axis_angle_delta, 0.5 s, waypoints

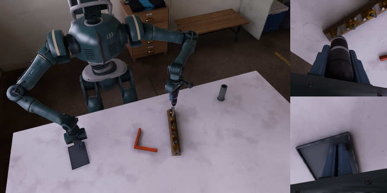R 411 -245 15, 1 1 -100, -3 100 1, 3. L 385 329 188, -2 -2 -100, 50 -86 0, 33. Base. Camera 1198 -37 1123, -67 17 -72, 29 96 -5

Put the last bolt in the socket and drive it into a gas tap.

right position: 0.0 0.6 2.0; rotation: -0.09 -0.57 0.82 0.2; gripper: 0.0
left position: 0.0 0.1 2.3; rotation: -0.89 -0.38 0.24 0.1; gripper: 0.0
base: 0.0 0.0 0.0
